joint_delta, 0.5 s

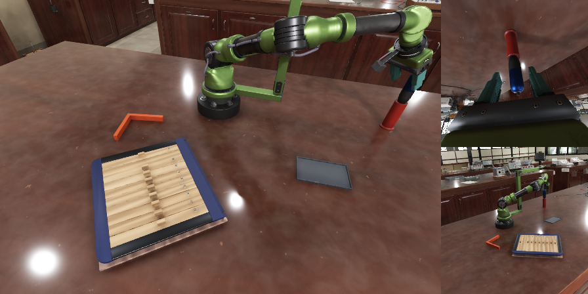R joints -47 65 86 75 -78 69 -30, -47 593 192, -37 43 -82, -75 -66 0, 58. Camera 785 231 508, -72 -20 -66, -29 96 2

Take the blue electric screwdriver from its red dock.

R382558455382467484490495
